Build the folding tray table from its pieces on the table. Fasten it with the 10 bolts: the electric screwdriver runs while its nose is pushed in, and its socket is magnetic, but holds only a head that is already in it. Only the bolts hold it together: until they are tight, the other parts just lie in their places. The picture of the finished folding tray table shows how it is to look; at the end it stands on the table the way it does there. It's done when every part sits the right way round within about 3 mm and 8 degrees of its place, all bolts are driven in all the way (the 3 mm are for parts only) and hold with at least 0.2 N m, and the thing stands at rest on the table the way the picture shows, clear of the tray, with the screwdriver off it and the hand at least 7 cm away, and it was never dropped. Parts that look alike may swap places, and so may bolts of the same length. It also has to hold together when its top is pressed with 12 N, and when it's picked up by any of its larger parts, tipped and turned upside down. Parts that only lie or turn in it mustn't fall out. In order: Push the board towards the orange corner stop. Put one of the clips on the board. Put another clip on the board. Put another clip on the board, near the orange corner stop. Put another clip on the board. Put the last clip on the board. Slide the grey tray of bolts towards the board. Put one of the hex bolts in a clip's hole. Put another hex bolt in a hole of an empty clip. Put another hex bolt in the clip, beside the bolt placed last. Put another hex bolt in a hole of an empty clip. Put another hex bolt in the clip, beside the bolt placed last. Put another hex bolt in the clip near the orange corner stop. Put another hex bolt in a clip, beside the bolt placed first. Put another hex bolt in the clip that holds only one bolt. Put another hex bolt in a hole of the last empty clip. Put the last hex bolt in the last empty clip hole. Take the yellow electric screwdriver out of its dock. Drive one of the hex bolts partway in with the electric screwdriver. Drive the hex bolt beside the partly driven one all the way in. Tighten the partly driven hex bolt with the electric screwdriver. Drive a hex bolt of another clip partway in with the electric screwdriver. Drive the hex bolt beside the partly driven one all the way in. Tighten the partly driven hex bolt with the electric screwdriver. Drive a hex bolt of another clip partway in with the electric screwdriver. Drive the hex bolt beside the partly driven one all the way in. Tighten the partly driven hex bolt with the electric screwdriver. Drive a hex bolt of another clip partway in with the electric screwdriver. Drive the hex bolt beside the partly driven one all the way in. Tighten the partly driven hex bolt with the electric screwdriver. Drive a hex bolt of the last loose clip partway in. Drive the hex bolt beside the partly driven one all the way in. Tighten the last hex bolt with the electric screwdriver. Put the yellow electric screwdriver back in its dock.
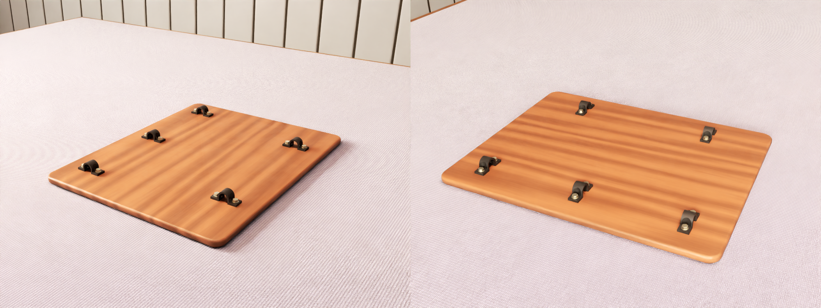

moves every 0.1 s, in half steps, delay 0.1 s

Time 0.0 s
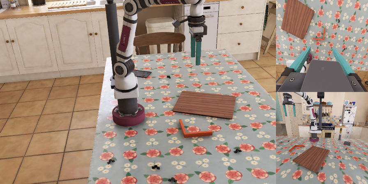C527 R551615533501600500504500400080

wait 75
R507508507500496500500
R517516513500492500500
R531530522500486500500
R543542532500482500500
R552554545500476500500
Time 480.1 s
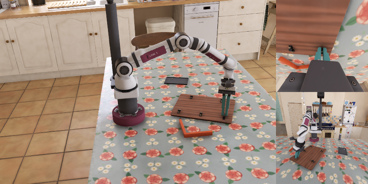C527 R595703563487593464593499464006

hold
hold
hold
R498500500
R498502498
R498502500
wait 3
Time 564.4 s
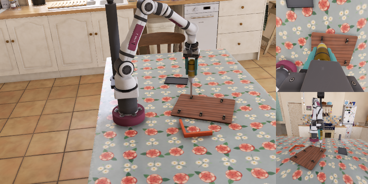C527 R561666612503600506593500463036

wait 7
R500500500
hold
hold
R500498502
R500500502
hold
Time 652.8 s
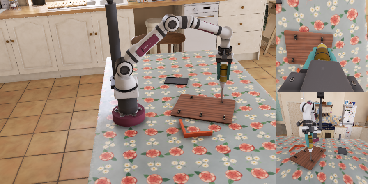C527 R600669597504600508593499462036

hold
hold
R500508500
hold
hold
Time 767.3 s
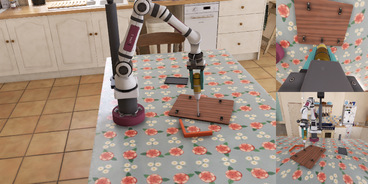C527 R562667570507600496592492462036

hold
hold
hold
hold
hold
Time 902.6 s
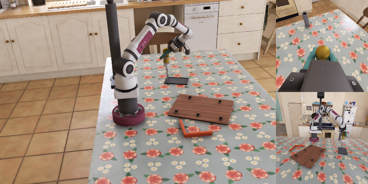C527 R527666684441569541556499583036

R498498500504500507500
R496498503508500511500
R496496503509500513500
R498496500509500513500
R498498500508500511500
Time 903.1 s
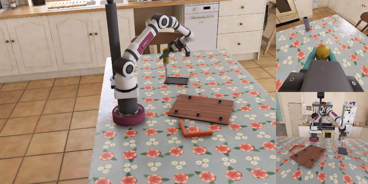C527 R526665685435562545556499583036

R498498502506500507500
R498500502503500505500
R498500500
hold
R500500500
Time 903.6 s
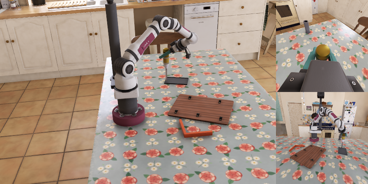C527 R526665685432557547557499582036

hold
hold
hold
hold
hold
hold
hold
hold
hold
hold
hold
hold
hold
hold
hold
hold
hold
hold
hold
hold
hold
hold
hold
hold
hold
hold
hold
hold
hold
hold
hold
hold
hold
hold
hold
hold
hold
hold
hold
R500500500500500500490
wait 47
R500496500
R500488500
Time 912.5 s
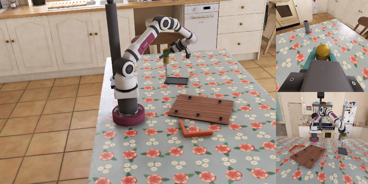C527 R526665685432557547557499582036

R496474503500498500500
R487458507500496500500
R470448512500492500500
R445444521500486500500
R424448528500482500500
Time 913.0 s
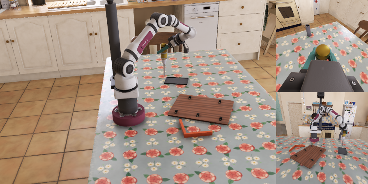C527 R522656687431557544553500585036

R410454529500478500500
R402456528500476502500
R397456523500474502500
R395458517502474500500
R397458513502476500500
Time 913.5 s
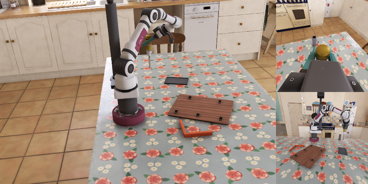C527 R497644693423557528534500594036

R398460511500476502500
R400464508500474502500
R399470504500474500500
R398474498500474500500
R399476494500474502500
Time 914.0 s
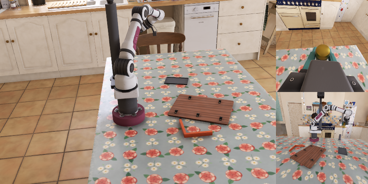C527 R470636695419558510512499599036

R403480493500478502500
R411484496500484500500
R424488499500492500500
R440496504
R456504505
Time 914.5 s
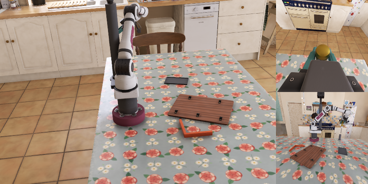C527 R446632694418557498497499600036

R472510504
R486510503
R496508503500500500500
hold
hold
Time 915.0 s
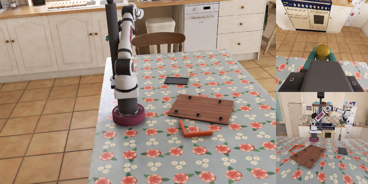C527 R441634695418557498497499600036

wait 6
R502500498
R502504498
R502510498
R500520500
R500532500
R500540498
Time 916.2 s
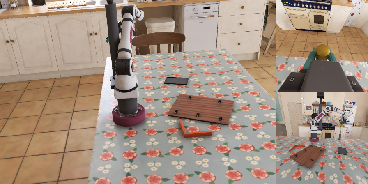C527 R441637695418557498497499600036

R499544496
R502544498
R502546500
R500544500
R500542500
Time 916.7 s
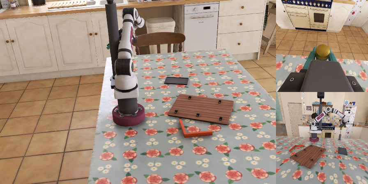C527 R441648694418557498497499600036

R502540500
R504534501
R504528499
R502520500
R502514500
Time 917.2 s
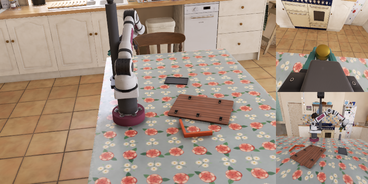C527 R441659694418557498497499600036

R502508500
hold
hold
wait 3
R500500500
R500504500
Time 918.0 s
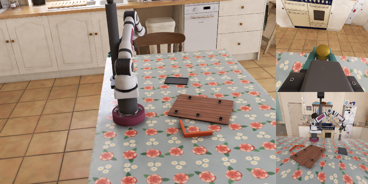C527 R442661694418557498497499600036

R500506500
R500508500
R500508500
R500506500
R502504500
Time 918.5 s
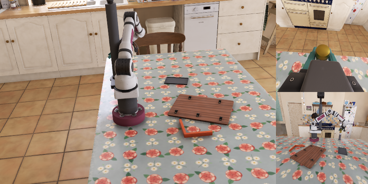C527 R441663694418557498497499600036

R500504500
R500504500
hold
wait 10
R500502498498500500526
hold
